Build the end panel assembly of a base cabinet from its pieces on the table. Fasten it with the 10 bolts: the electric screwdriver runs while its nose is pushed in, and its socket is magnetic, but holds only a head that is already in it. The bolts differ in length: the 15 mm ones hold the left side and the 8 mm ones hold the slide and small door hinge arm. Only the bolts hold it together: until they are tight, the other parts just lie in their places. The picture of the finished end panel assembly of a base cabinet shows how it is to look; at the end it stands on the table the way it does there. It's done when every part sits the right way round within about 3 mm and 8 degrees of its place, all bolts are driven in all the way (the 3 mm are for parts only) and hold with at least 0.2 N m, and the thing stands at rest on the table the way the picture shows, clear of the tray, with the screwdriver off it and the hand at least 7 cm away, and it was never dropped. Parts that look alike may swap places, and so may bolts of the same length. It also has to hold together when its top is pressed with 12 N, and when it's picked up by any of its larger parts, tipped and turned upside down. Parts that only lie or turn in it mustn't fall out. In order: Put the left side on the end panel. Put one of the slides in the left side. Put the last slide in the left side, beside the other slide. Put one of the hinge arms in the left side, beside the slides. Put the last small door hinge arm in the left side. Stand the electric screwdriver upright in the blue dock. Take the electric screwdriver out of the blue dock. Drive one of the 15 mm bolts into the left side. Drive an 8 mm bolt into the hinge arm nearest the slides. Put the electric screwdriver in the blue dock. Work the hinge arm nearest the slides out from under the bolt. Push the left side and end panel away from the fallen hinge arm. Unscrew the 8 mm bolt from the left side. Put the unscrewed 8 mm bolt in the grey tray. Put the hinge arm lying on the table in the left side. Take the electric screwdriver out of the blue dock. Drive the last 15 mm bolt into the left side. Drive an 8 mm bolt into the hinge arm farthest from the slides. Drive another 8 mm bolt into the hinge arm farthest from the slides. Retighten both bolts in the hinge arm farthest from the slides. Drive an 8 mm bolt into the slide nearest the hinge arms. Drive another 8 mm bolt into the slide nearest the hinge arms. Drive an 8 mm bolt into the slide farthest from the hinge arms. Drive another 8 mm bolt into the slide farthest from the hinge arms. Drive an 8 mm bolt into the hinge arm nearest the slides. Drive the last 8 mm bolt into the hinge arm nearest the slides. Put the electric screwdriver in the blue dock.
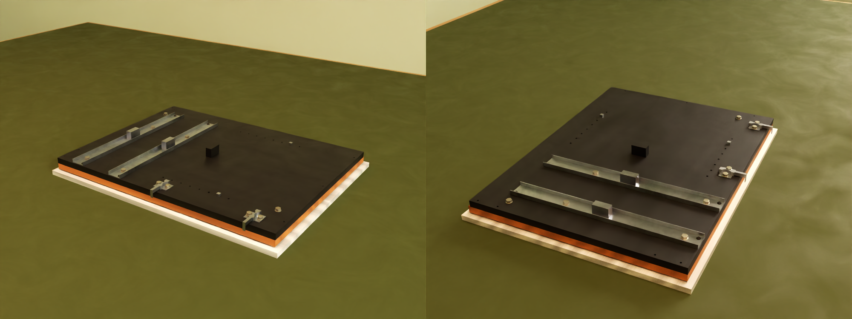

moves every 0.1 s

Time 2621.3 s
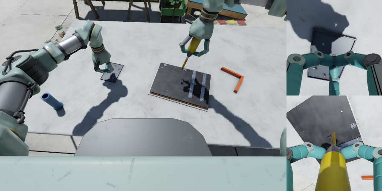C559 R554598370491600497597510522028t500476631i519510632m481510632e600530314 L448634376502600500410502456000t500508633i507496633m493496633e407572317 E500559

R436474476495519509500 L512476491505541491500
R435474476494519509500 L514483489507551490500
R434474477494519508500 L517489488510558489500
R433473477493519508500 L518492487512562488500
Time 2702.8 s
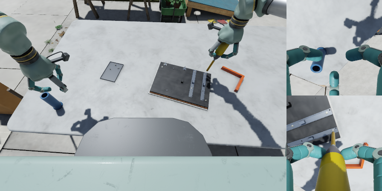C559 R593608374501600500593499538028t500476631i517511631m480509632e614539307 L416605322500600500587500451043t500530633i526485632m474485633e365551273 E500559

hold
hold
Ri478488482
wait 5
Rm526483476
Ri479488482
hold
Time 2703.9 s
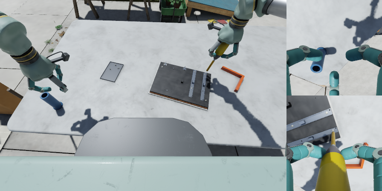C559 R593608374501600500593499538028t500476631i517510631m480510632e614539307 L416605322500600500587500451043t500530633i526485632m474485633e365551273 E500559

hold
Rm527483476
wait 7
Rt499521486m527483475
Rt499521486i479487483
Rt499521486
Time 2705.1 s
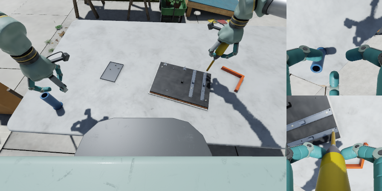C559 R593608374501600500593499538028t500477631i517510631m480510632e614539307 L416605322500600500587500451043t500530633i526485632m474485633e365551273 E500559

Rt499521486
Rt499521486
Rt499521486
Rt499521486
Rt499521486
Rt499521486m527483474
Rt499521486
Rt499521486
Rt499521486m527483475
Rt499521486
Rt499521486
Rt499521486
Rt499521486
Rt499521486m527482474
Rt499521486
Rt499521486
Rt499521486m527483475
Rt499521486
Rt499521486
Rt499521486m527482474
